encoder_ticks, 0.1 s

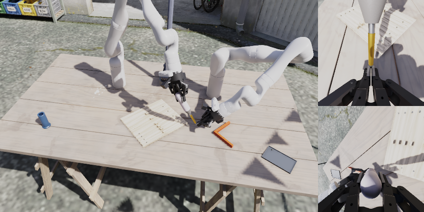R joints 65 24 12 98 1 34 87, 398 123 226, 31 29 -90, -54 -73 -42, 35. L joints -59 65 -62 121 26 30 80, 401 246 59, -1 -67 -74, -100 0 1, 2. Camera 1323 159 1017, -72 -12 -68, -16 99 0
2783,2319,2181,3167,2059,2430,3033,35,1376,2792,1346,3428,2347,2390,2954,2

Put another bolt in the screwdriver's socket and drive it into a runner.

2742,2289,2128,3252,2108,2297,3170,25,1375,2790,1345,3431,2347,2387,2953,0
